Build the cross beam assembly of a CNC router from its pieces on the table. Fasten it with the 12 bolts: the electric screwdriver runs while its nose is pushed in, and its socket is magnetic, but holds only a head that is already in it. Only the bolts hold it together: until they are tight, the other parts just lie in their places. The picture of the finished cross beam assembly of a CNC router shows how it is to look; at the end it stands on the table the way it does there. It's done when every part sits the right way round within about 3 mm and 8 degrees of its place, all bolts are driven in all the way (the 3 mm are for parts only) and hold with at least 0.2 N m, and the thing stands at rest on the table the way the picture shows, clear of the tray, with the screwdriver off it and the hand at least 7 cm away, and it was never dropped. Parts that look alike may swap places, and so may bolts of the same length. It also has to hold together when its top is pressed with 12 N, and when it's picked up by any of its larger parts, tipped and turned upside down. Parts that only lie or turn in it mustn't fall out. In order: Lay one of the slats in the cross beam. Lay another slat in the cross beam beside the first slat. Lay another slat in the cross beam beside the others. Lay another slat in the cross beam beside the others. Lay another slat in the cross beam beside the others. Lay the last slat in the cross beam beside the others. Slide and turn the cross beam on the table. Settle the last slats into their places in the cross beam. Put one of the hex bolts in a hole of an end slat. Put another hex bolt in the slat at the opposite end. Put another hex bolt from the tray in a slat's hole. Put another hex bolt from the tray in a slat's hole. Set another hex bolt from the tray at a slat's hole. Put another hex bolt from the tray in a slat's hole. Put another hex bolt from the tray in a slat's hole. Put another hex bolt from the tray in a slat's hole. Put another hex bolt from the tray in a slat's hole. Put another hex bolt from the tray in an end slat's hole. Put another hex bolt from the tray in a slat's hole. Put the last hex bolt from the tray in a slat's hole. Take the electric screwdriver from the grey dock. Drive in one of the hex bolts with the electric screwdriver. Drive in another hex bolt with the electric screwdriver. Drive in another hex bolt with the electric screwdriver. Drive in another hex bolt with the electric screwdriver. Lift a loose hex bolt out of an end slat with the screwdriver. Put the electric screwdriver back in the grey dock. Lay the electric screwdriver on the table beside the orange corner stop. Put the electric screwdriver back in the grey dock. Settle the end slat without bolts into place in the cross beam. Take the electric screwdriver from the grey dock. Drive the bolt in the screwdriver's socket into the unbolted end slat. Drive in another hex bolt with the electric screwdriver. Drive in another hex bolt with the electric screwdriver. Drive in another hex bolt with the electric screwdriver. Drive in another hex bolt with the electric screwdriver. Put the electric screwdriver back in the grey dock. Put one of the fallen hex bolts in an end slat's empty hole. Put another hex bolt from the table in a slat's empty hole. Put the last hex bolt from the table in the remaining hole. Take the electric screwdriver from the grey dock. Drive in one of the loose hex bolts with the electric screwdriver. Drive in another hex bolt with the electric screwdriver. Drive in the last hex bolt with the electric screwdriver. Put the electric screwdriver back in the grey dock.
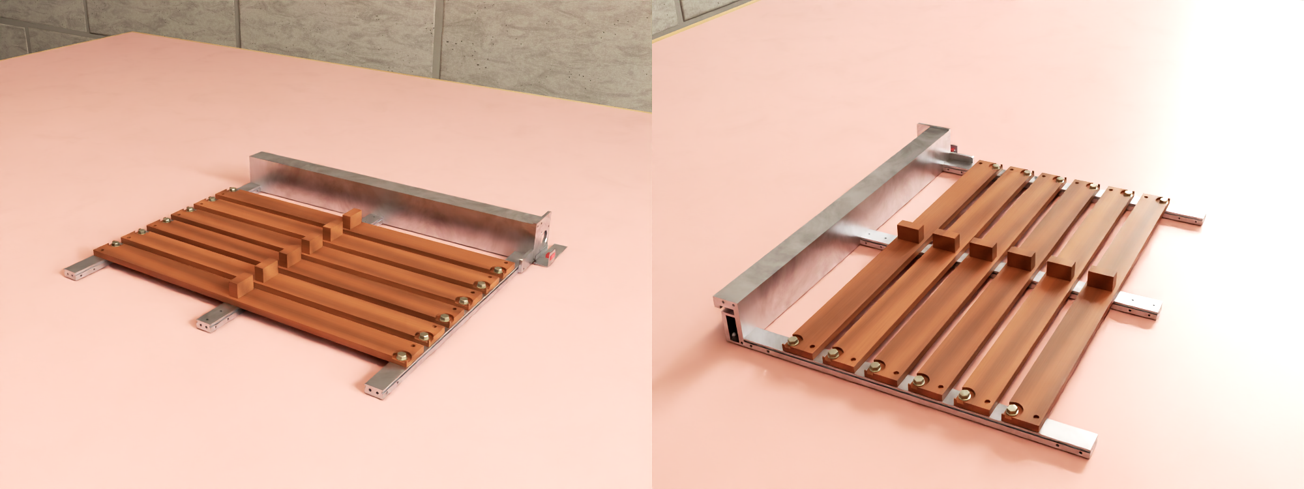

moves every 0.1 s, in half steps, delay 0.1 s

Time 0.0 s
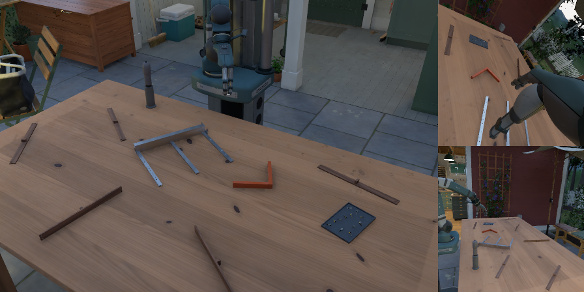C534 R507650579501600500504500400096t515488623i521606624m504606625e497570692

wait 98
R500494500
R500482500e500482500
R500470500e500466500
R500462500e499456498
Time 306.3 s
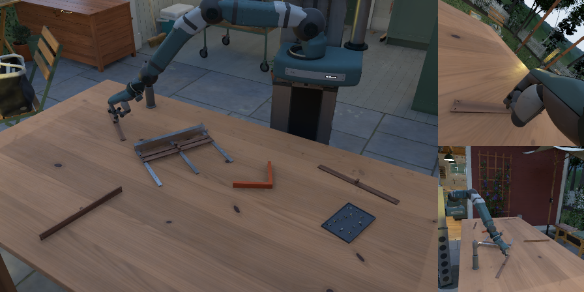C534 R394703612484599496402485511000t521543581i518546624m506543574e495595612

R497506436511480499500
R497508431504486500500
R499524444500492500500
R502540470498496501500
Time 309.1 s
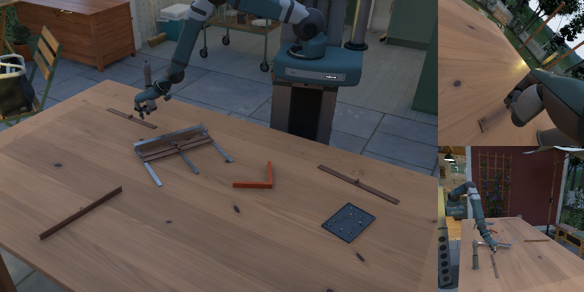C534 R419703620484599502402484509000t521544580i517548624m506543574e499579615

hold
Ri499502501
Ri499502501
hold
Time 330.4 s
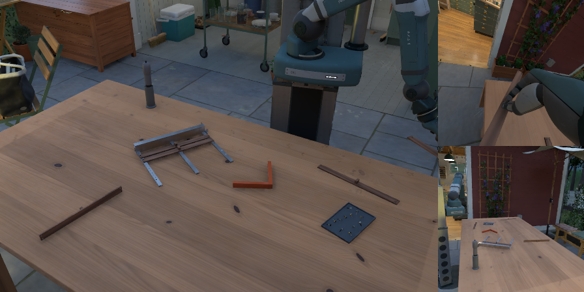C534 R683686521526596514543501410000t516538625i516555625m507545563e627555561

R548506585500480500500
R539520577500482500500
R524536553502488499500
R512546526
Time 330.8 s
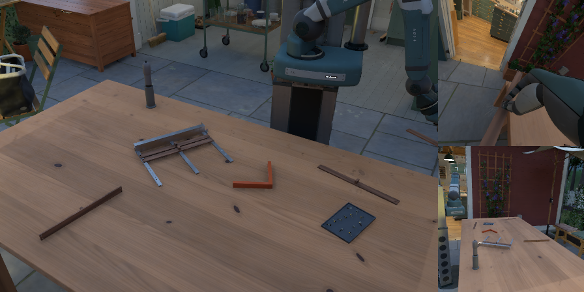C534 R691689538524596517555501417000t516538625i516555625m507545563e634556568

R505534509
R502514504
hold
hold
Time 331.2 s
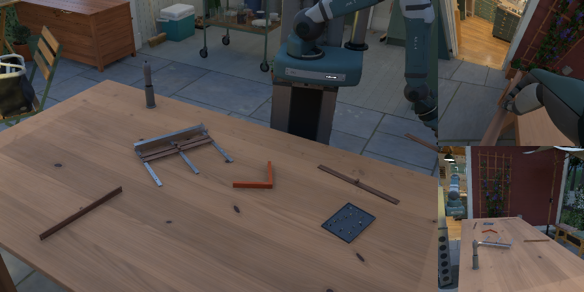C534 R692695540524595518556501417000t516538625i516555625m507545563e638561568

hold
hold
B494500500
B483500500
Rt500507498 B469500500
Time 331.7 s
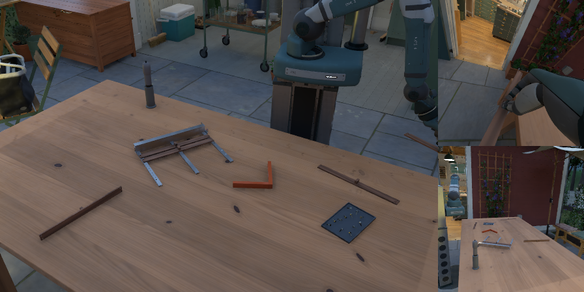C534 R693695541524595518556502417000t516538625i516555625m507545563e639561569

B458500501
R502498504 B448500501
B442500501
B439500500
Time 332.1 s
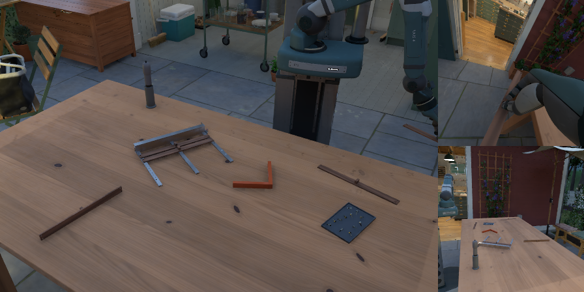C534 R700695564524595518556501417000t516537625i516555625m507545563e646561591

B438500500
R497500499 B441500500
B447500501
R499500498 B455500501
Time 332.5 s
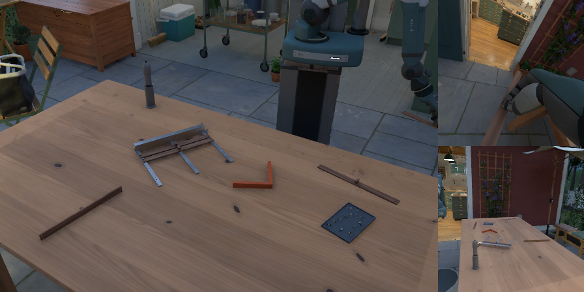C534 R707695586524595518556501417000t516537625i516555625m507545563e652561610

R499500498 B465500500
B477500500
hold
R498500496 B500500497
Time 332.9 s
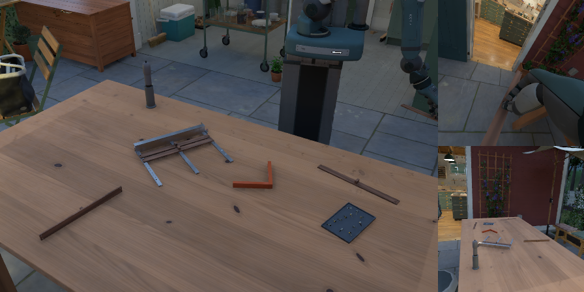C534 R711694599524595518556501417000t516537625i516555625m507545563e657561625

R494500489500502500500 B503500490
R488500486500504500500 B503500483
R484500483500504500500 B504500477
R483498482500504500500 B506500472
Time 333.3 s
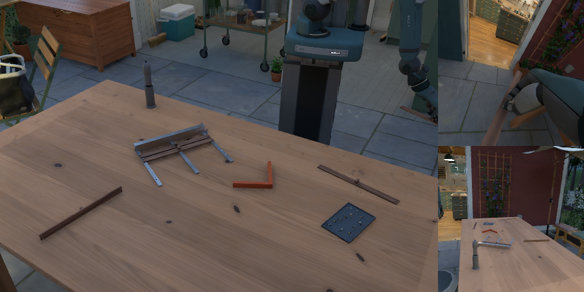C534 R706695592525595516551501414000t516537625i516555625m507545563e655561623

R482498480500506500500 B507500466
R482500480499506498500 B508500460
R482500483499506498500 B509499454
R482500483500506500500 B511499449
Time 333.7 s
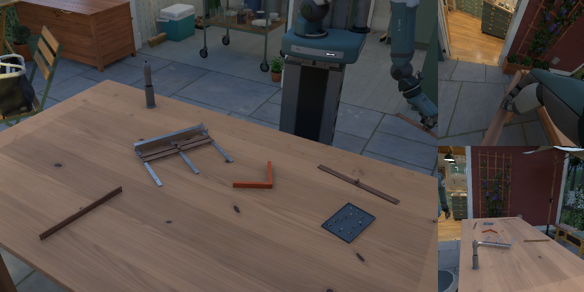C534 R691695574528595512538501408000t516537625i516555625m507545563e646561613

R480500484 B512499444
R481500485500504500500 B512499440
R483498489500504500500 B513499436
R484498491500504500500 B514499432
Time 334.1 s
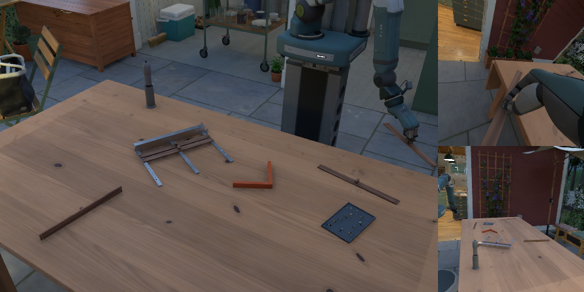C534 R665695553529595506518501402000t516537625i516555625m507545563e630561600

R482500492500504500500t501508497 B515499429
R483500493500504500500 B516499425
R484500495 B516499422
R485500497500502500500t501507498 B516499419
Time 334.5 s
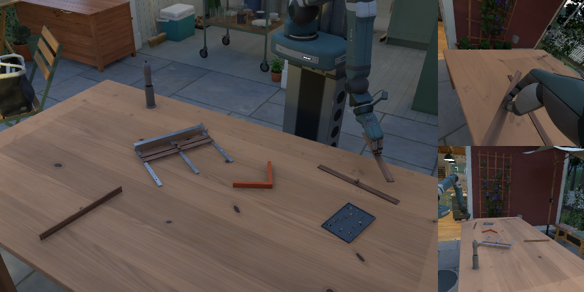C534 R629695535530595499493501400000t516538624i516555625m507545563e607561590

R487500498500502500500 B517498418
R490498499500502500500 B517498417
R491498500500502500500 B517498416
B517498416
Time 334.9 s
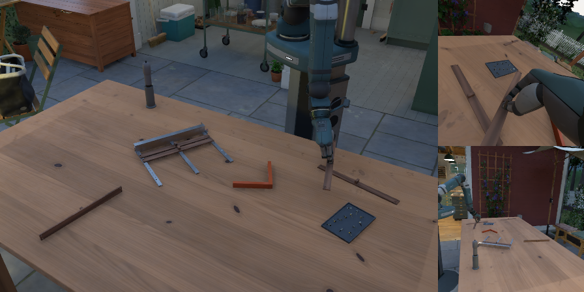C534 R586695526528595491466501406000t516537624i516555625m507545563e580561585

R498500501 B518498417
B518498417
B517498418
R503498501 B516498420
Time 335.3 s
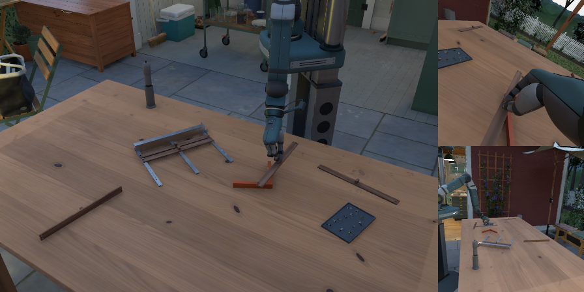C534 R543695528525595484443501418000t516537624i516555625m507545563e553561587

R507498501 B516498422
R506500499500498500500 B516498424
R505500497 B515498427
R510498497500498500500 B514499430
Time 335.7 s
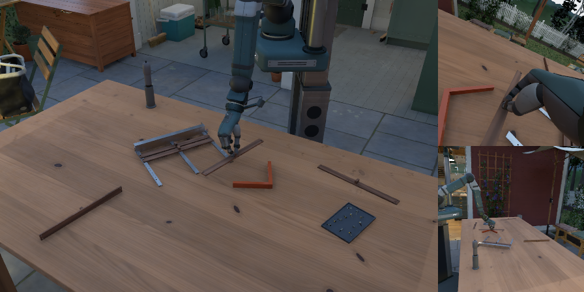C534 R507695540521595479426501433000t516537624i516555625m507545563e529561595

R513498495 B513499434
R512500493500496500500 B512499437
R511500492 B512499441
R513500491498496501500 B511499446
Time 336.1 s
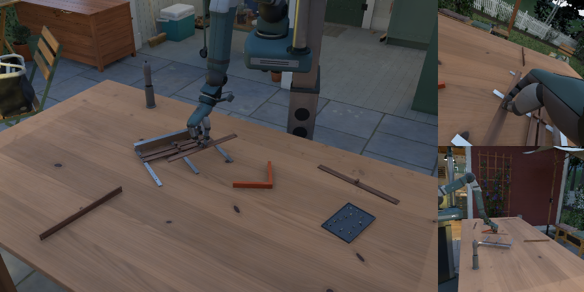C534 R481695554517595475415501447000t516537624i516555625m507545563e512561605

R517498489498496501500 B510499452
R517500486500496500500 B508499457
R517500484500494500500 B507499463
R517500484500494500500 B506499468
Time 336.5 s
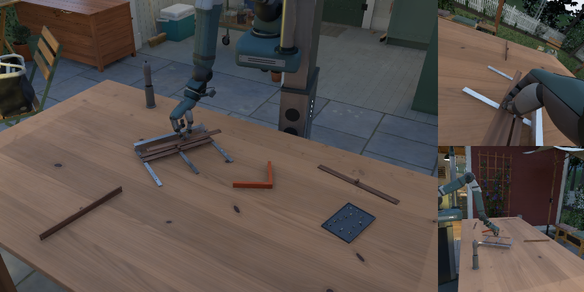C534 R466695566514595473410501457000t516538624i516555625m507545563e502561613

R518498483500496500500 B505499474
R518498483500494500500 B504499481
R519500481500494500500 B502499487
R519500481500494500500 B501499493
